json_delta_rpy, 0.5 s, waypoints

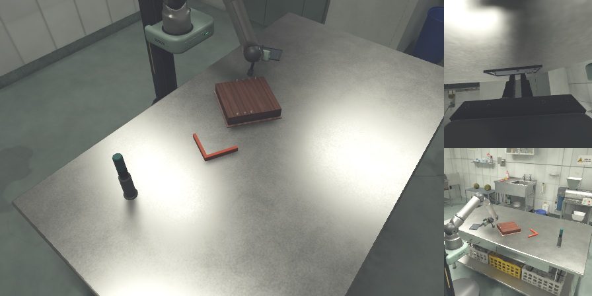R 503 109 35, -29 79 -54, -94 -35 0, 11. Base. Camera 1252 -1091 933, -42 51 -75, 77 64 0

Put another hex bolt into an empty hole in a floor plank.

{"arm": {"position": {"x": -12.6, "y": 34.8, "z": -13.8}, "rotation": {"roll": 9.0, "pitch": 3.2, "yaw": 0.4}}}
